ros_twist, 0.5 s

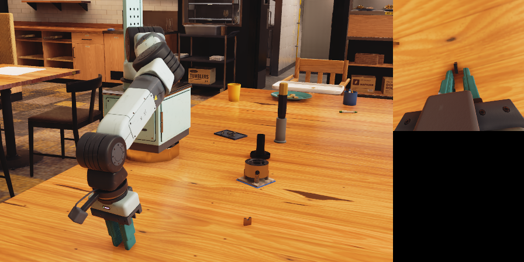R 240 -577 15, 2 26 -97, 100 -10 0, 20. Camera 705 -1314 498, -36 89 -27, 93 38 1

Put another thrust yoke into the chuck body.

twist: {linear: {x: 0.000, y: 0.000, z: 0.002}, angular: {x: 0.00, y: 0.00, z: 0.00}}
gripper: {position: 0.000}
